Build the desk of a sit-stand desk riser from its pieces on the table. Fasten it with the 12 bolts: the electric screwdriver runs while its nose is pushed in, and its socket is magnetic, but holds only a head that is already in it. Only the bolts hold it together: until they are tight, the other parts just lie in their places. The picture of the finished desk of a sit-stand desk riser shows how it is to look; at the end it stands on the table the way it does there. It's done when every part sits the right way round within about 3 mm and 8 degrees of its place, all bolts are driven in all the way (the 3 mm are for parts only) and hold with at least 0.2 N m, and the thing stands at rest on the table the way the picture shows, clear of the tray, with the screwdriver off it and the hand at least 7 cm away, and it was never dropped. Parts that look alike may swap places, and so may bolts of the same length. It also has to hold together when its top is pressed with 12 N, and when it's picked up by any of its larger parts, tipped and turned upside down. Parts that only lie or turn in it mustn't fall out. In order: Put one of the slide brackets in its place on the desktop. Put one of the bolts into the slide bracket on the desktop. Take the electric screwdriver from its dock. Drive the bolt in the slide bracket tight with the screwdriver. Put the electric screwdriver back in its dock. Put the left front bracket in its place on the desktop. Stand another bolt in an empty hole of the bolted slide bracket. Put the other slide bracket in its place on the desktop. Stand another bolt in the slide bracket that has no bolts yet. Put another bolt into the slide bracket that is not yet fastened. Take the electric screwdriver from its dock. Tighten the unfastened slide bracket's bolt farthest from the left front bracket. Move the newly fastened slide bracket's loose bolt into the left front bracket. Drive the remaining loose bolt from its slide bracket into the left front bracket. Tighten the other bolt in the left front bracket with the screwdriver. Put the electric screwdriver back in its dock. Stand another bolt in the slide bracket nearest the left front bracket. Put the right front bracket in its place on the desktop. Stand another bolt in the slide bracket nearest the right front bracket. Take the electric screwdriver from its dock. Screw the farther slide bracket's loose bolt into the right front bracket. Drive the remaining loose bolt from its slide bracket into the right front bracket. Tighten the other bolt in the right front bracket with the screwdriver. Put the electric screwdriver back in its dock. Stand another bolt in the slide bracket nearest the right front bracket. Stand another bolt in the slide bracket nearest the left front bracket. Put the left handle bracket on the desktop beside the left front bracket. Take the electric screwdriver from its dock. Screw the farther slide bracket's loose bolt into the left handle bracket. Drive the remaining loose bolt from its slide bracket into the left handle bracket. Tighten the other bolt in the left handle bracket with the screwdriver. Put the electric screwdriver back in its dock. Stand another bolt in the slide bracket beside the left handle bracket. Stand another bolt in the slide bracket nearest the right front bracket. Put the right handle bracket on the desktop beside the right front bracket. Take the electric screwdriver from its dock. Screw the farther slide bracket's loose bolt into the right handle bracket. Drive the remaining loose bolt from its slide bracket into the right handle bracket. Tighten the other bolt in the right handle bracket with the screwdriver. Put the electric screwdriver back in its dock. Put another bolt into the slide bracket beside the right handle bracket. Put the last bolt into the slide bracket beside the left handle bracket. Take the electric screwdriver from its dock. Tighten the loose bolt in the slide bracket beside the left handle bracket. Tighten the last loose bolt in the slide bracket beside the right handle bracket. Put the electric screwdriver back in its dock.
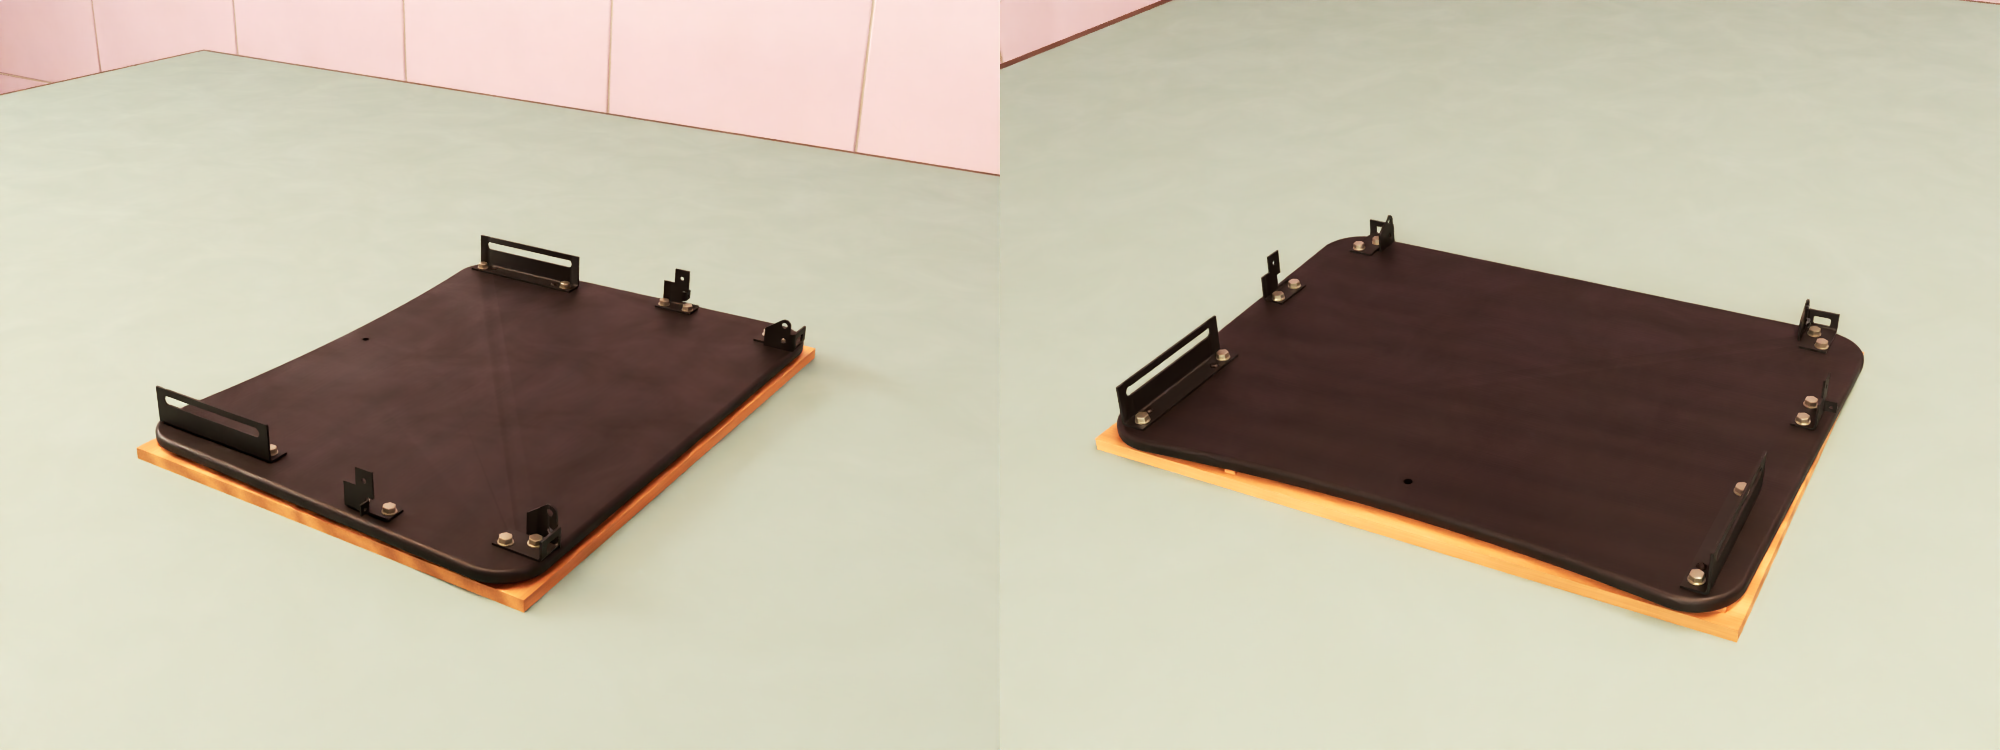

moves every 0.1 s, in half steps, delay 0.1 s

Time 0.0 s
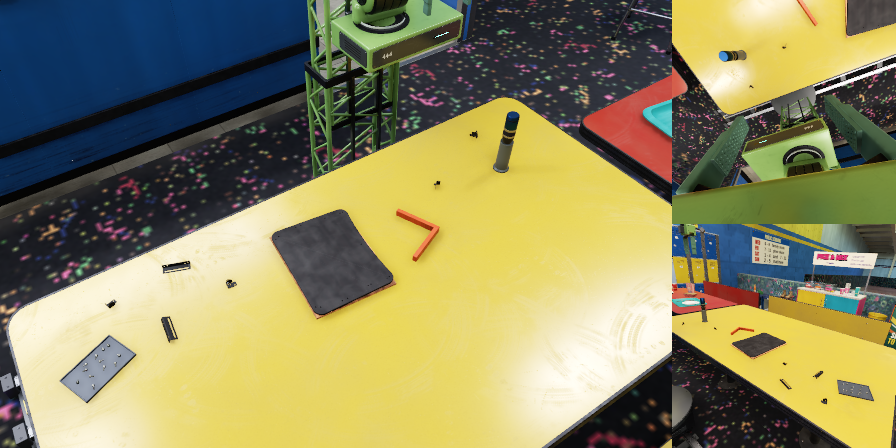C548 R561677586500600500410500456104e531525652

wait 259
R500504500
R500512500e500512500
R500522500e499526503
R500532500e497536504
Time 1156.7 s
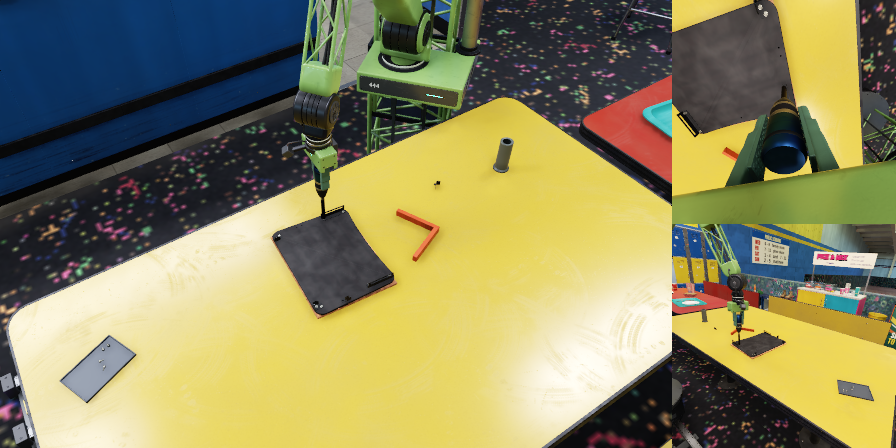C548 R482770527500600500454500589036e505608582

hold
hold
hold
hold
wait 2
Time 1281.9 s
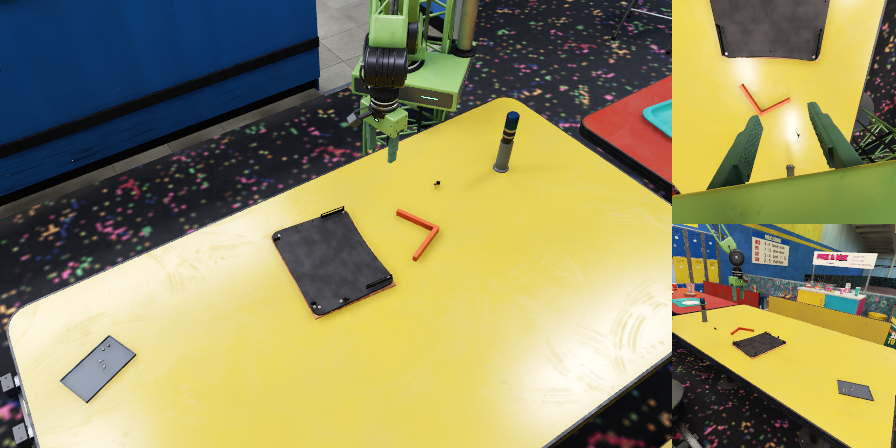C548 R517740519499600498432500573060e528591596

B559453501
B559453501
B558454500
B557455500
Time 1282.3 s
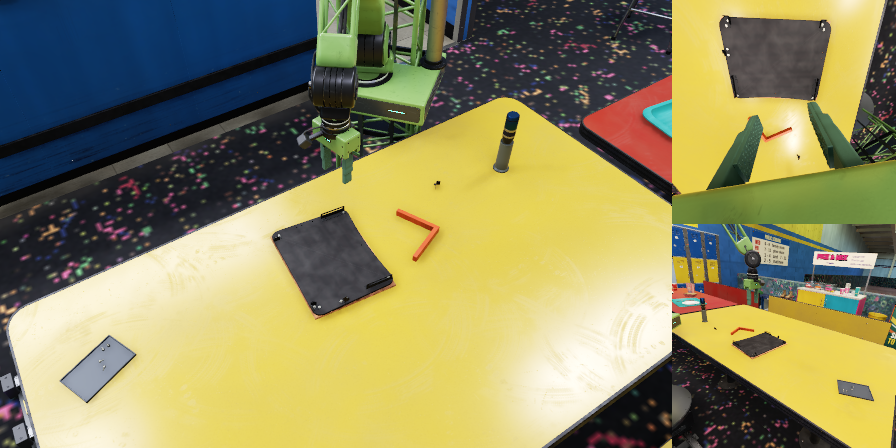C548 R489740501499600498432500573060e501591579

B556455500
B555456500
B554458500
B552459500
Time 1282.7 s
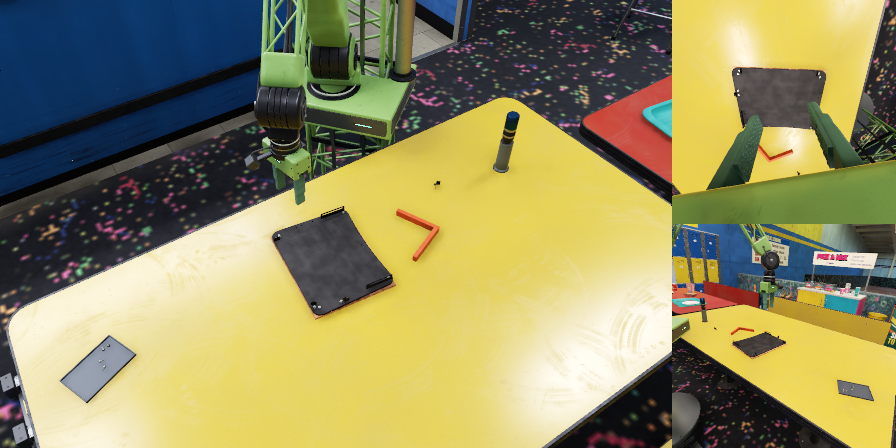C548 R462740485499600498432500573060e474591562

B549460500
B547462500
B545465500
B543467500
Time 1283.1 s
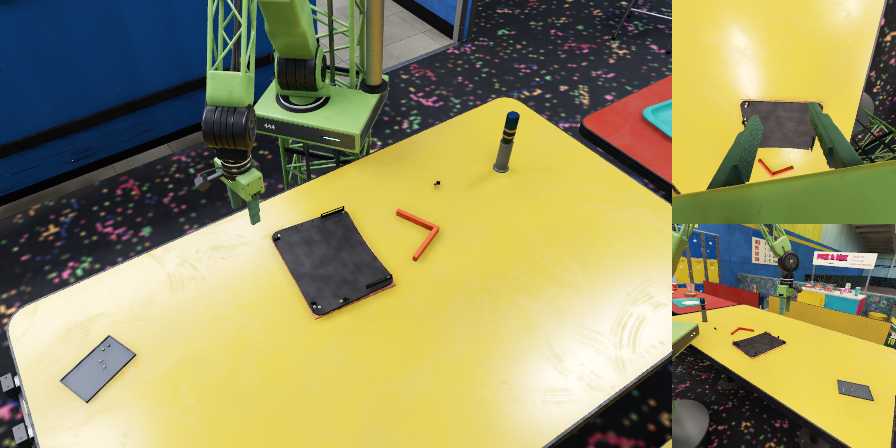C548 R439740470499600498432500573060e451591547

B540468500
B537470501
B534473501
B531475500
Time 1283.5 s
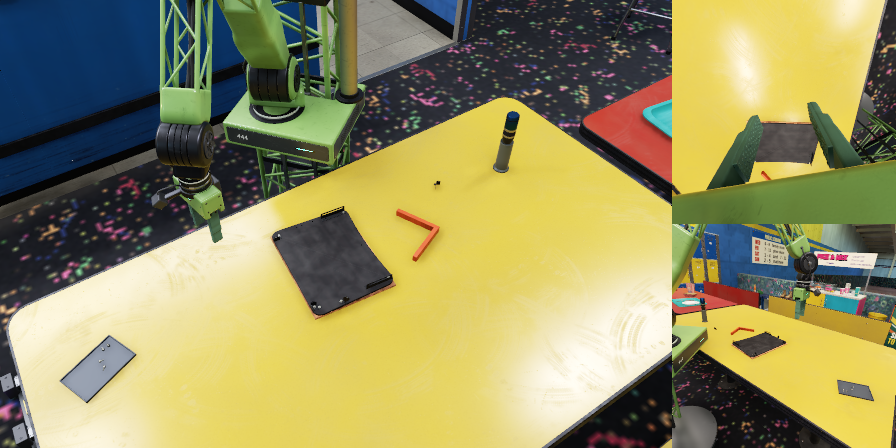C548 R420740458499600498432500573060e432591535

B528478500
B524481500
R502500499 B520483500
B517486500
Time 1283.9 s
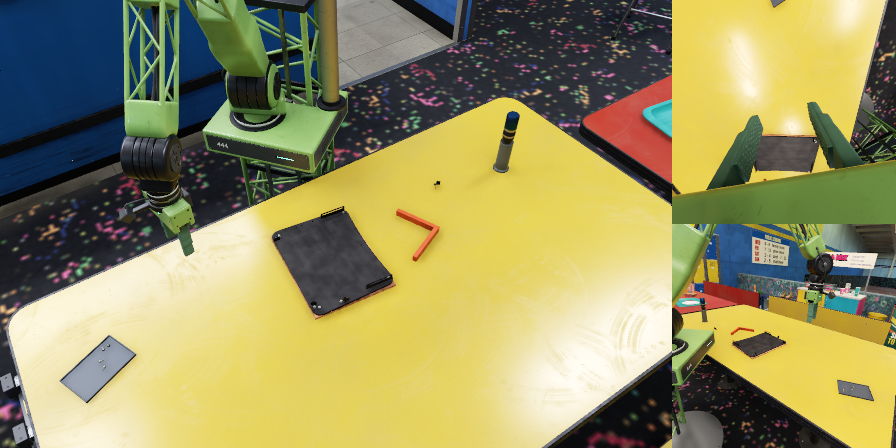C548 R407740449499600498432500573060e418591527

B514490500
B510493500
B506495500
hold
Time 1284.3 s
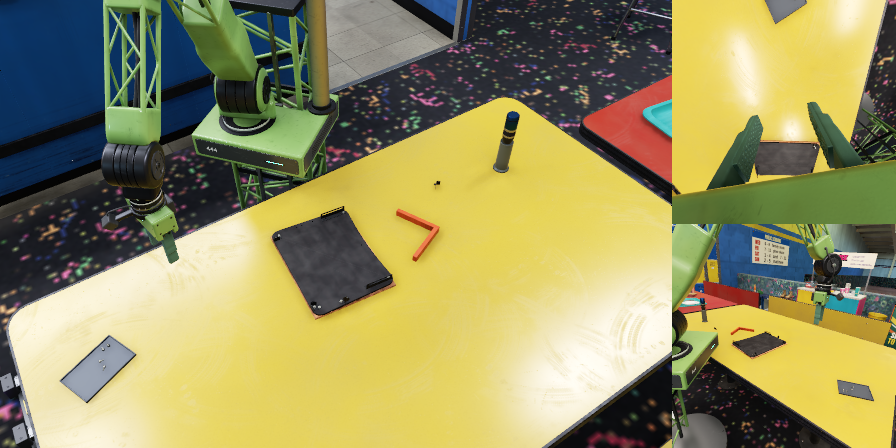C548 R400740445499600498432500573060e412591523

hold
hold
hold
hold
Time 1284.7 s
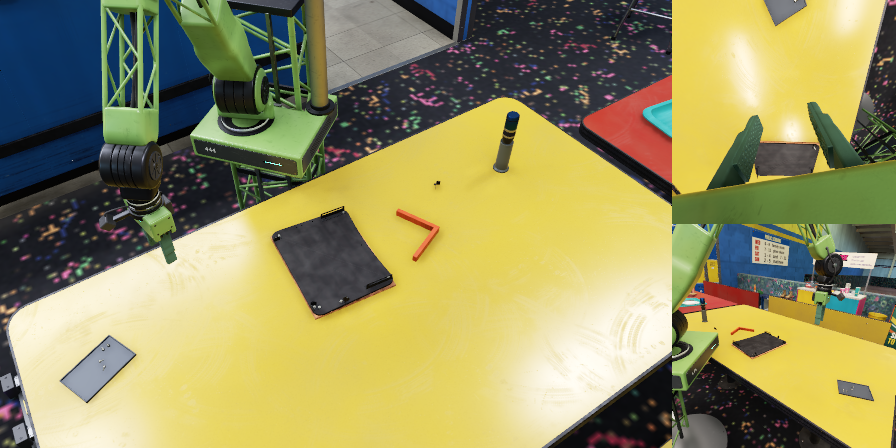C548 R400740445499600498432500573060e411591522

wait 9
R500500500500500500503
R494508496504500498503
R485520492510502497492
R473538484519502493500
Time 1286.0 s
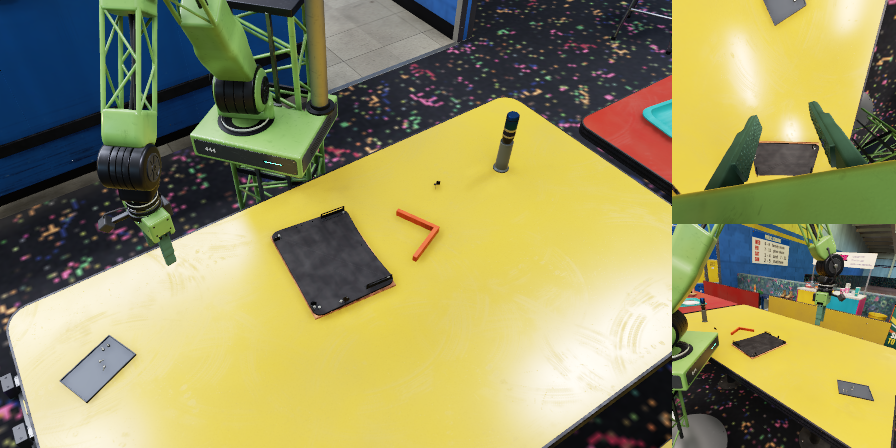C548 R399741445499600500432499573063e411591521

R462550481526504490486
R453562476532504487500
R449568473534504484493
R449570473533504480500
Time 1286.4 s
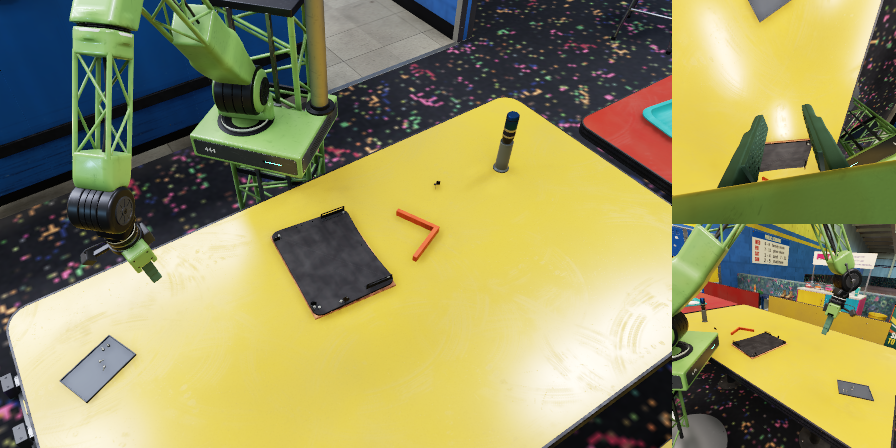C548 R390752440508598520433490574041e403602505

R449570471532504478495
R448568474529502477500
R448570474528502475494
R450570475526504472500
